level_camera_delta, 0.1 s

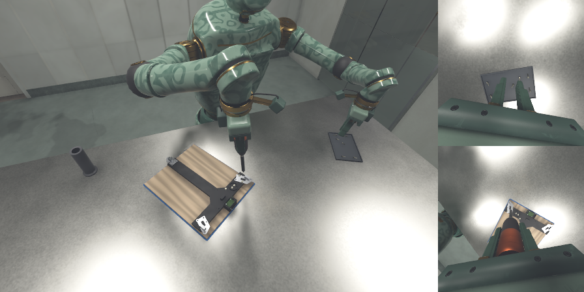R 55 408 394, 13 99 11, 3 11 -99, 35. L 471 573 610, -14 99 0, 51 8 86, 22. Base. Camera 643, 0 73 68, 100 0 0

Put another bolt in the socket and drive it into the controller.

R472507460493502509490 L526518491499519487500 B500500500
